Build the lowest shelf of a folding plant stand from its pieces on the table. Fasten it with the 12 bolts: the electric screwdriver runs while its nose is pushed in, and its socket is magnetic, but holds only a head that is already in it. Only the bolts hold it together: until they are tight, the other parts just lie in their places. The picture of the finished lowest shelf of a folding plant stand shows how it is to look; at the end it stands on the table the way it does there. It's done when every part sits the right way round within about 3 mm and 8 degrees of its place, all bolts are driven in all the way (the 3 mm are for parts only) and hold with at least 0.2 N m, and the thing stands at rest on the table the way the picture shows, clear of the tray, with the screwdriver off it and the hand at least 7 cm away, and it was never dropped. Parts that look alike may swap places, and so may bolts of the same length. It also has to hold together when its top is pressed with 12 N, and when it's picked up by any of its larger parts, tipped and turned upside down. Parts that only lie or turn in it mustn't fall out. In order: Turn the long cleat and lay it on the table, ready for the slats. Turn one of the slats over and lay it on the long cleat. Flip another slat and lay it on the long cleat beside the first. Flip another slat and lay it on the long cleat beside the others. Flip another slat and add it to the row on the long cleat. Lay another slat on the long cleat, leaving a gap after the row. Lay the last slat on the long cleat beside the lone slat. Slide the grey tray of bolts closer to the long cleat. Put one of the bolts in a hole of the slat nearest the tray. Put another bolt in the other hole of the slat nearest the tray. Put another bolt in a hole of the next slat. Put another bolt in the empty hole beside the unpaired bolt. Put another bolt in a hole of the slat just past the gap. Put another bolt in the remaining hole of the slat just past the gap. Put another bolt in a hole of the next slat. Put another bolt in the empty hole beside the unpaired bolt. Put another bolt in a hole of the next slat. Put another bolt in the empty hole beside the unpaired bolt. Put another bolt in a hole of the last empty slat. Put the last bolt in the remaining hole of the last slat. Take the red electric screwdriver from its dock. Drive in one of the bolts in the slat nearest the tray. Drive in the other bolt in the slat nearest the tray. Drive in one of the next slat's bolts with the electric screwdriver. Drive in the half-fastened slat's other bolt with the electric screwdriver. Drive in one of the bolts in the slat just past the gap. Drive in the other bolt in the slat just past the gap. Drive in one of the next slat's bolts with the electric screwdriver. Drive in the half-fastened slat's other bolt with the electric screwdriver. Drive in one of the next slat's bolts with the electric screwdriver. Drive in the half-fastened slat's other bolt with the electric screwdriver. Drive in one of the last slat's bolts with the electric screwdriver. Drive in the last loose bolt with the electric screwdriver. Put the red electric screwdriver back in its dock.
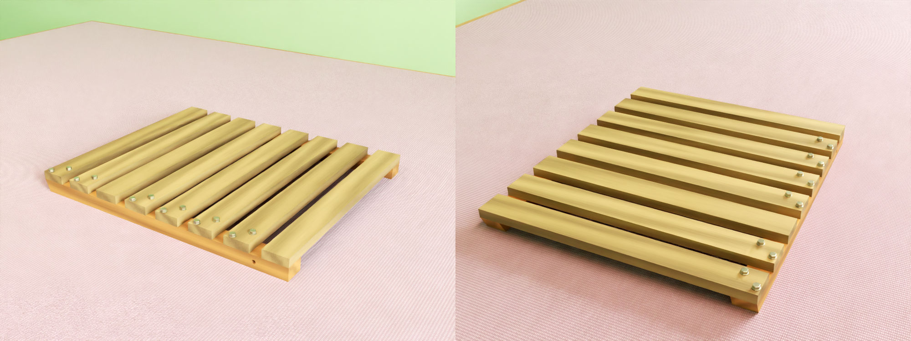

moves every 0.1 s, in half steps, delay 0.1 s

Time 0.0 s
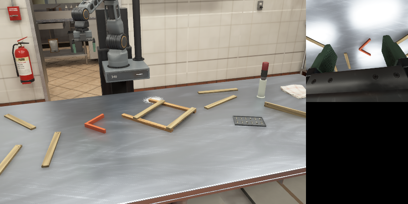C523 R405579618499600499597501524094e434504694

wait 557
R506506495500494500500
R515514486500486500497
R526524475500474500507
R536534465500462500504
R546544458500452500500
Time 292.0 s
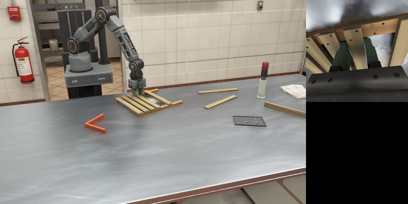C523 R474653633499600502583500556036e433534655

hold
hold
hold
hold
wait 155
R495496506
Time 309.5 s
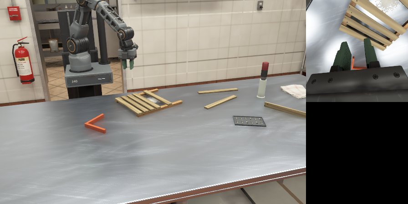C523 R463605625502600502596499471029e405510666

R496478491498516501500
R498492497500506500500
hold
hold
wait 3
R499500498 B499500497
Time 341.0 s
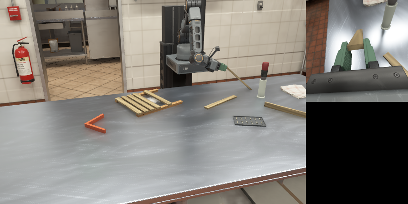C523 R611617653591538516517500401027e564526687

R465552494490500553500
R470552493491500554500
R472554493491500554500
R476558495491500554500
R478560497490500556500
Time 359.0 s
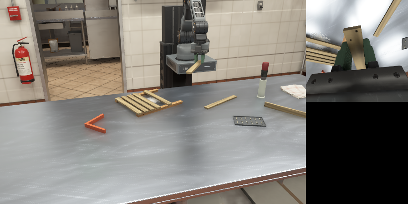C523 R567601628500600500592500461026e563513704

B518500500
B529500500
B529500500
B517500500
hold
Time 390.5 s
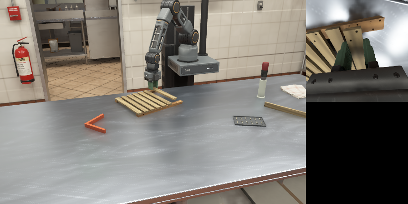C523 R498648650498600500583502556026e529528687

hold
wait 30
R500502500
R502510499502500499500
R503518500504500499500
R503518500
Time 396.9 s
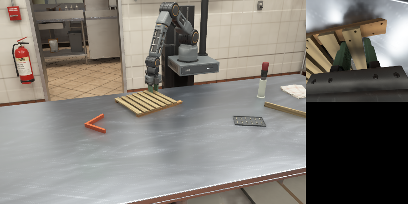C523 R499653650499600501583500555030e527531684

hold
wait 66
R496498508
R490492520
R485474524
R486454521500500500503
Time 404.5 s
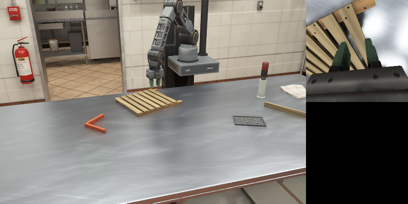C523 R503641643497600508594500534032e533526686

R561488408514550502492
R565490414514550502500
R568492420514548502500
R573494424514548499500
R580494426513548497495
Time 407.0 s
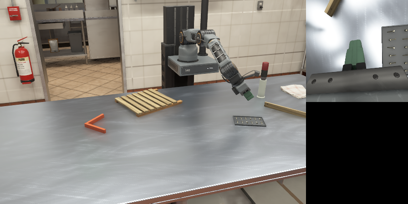C523 R629637576564577496494500400000e580570656

R607508501496538491500
R606508504494536489500
R606504507494536489500
R604504508494536492500
R600504509494536492500
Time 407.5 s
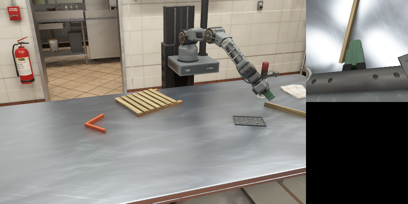C523 R662638578565569470458500409000e595567662

R596506510494534492500
R576512507495528494500
R554518504495520496500
R527526499496512498500
R512534499
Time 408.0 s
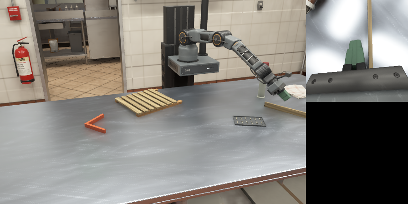C523 R682641580560564452438500422000e608574668

R500536497
R495530496
R491518492
R487506487
R485502487
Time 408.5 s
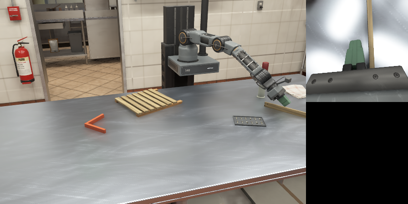C523 R682649579560564451437500422000e608582668

R485500487
R487500487
R487500487
R487490490
R490474493500500500514
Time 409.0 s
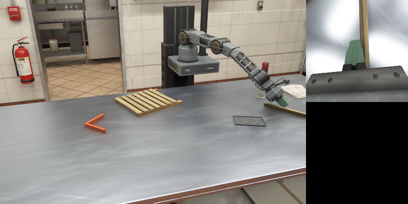C523 R678649576560564452437500422000e606585666

R482470503502502503513
R471480518506504508526
R459490526507506510500
R456498531509506511539
R457502533511506511500
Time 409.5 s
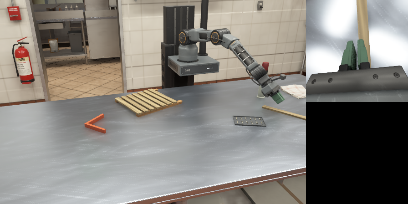C523 R671643579555569452434500424012e605571666

R457502533511506511539
R457502533511506511500
R456502531510506513540
R458502527510504513540
R464502522509504508500
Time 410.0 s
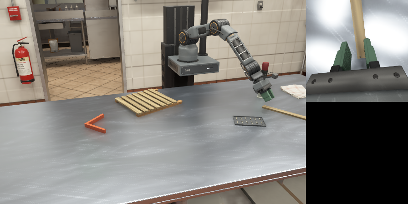C523 R659644587545578456431499428033e602557668

R478502514506504505500
R490500507
hold
hold
hold
hold
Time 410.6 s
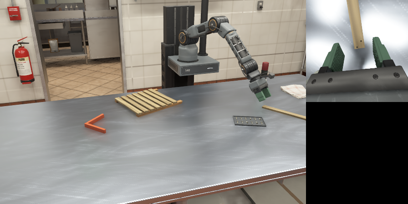C523 R655644590541581458429500429060e601552669

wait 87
R502502499500500500495
R507508492
R512516486500500500486
R517522482
R520526480500500500482
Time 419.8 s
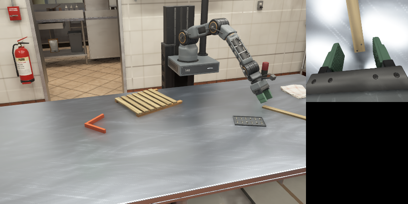C523 R657646588541581459429500429060e601556668

R517526482
R510524487
R505520494
R502516499
R500510500
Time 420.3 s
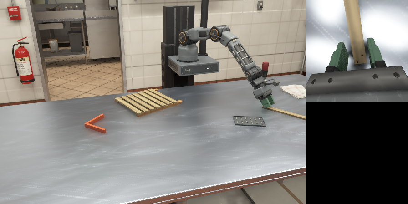C523 R660653585541581459429500429042e603566666

hold
hold
R500500500500500500460
R500500500500500500460
R500500500500498500460
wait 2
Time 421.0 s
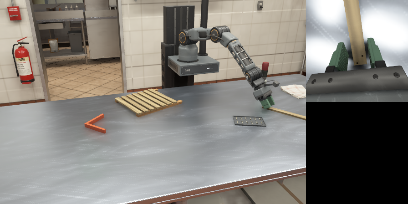C523 R661654585542581459430500429040e603567666

R498500501500502500465
hold
R500500500500500500500
hold
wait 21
R500490500
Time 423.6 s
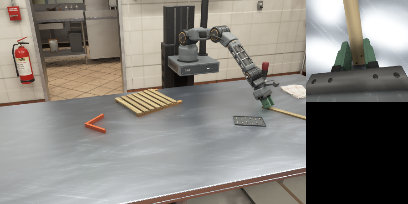C523 R660654585542581459430500429026e603567666

R498474501
R493452498
R484434495
R456442496
R422468497500502500500
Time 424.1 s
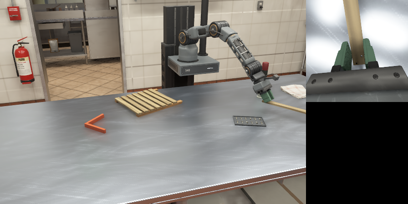C523 R658642584542581459430500429026e602559667

R398490495
R391498496500502500500
R392500497500504500500
R392502497
R392500500501502502500
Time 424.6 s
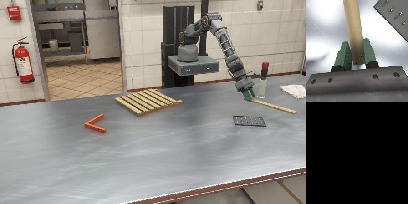C523 R630640583540581457428500431026e589547666

R391498503501502502500
R392496507500504500500
R391498513500504500500
R391498516
R393498519500502500500
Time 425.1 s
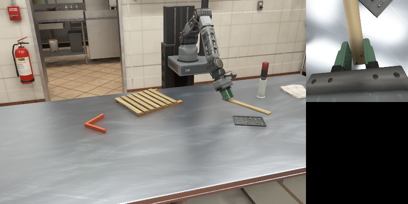C523 R601640585538582457426499433026e575540666

R395500525500504500500
R399498529500504500500
R401498535
R400496541501504502500
R403496544
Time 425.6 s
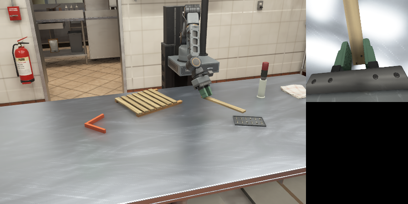C523 R575640592537582456424500435026e560535669

R403498547500504500500
R405498550500504500500
R407498553
R411498558500504500500
R413500564
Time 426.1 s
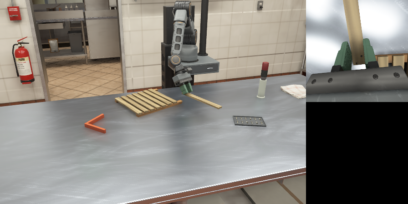C523 R547639607535582455422499437026e547530676

R417500569500504500500
R420500574
R424500581503504500500
R427500586503504500500
R433500587500504500500
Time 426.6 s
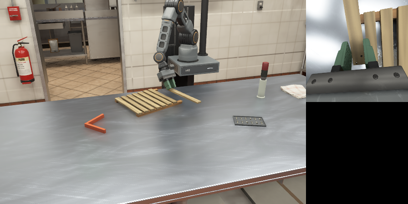C523 R525638627534582455420500440026e534526686

R437500586500504500500
R443500587500504500500
R449498587500504500500
R460510576
R470530556503502500500
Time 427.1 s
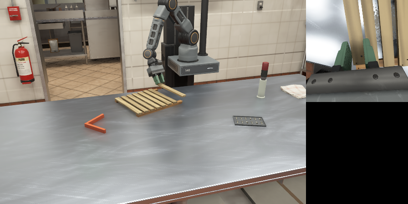C523 R510638650532582453418500443026e525522698

R482542532
R494538512
R500526503
hold
hold
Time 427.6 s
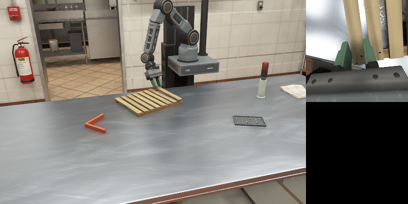C523 R507647656532583454418501443026e518527699

hold
hold
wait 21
R501506502497500500500
R503516500496498498500
R502516499
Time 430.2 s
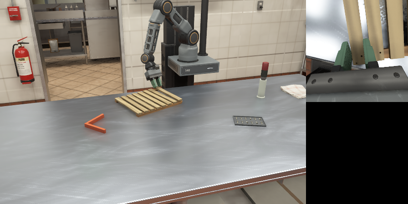C523 R507648657532582453418500443026e517528699

R499512498
R500508500
R501508502
R501508502
R502506499502498499500
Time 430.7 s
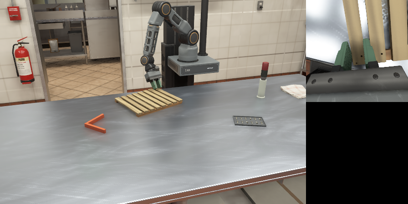C523 R507650657533582453418500443026e515530698

R500504500502500499500
R500504497500504500500
hold
hold
hold
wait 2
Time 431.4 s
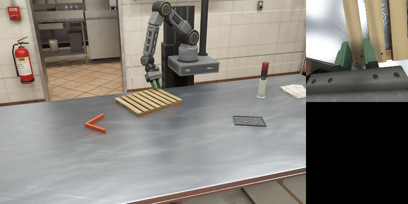C523 R507650657533582453418500443026e515530698

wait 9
R500504497502502499514
R500504497502502499503
R500504497500502500500
hold
hold
hold
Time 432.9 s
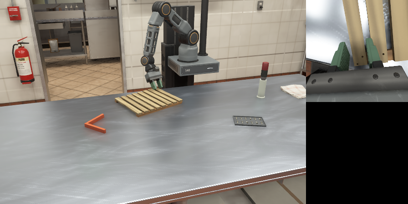C523 R507651656533582453417501444032e515530698

hold
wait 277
R496498505
R489492516
R485482524
R487462523
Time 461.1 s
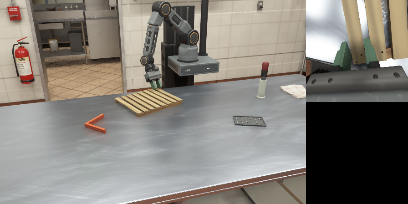C523 R506650658533582453417501444029e515530699

R494452515500490500500
R508458501499470498500
R519472488498454497503
R527488482498446497500
R528498481498444497497
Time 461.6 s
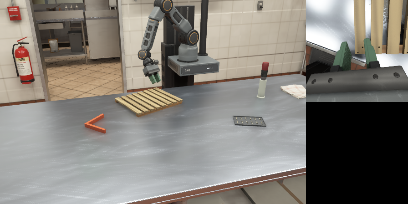C523 R506640660542581459429500429029e518525702

R528502481498444497500
R529502482499444496500
R528500484499444496500
R525500483499444496500
R524502482499444496500
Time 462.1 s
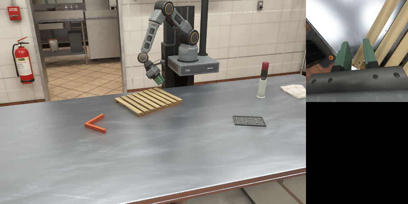C523 R514640655560579485475501403026e519530693

R524502482499446496497
R524500482499444496500
R524500482502444496500
R523502480502444496500
R521504479502444496500
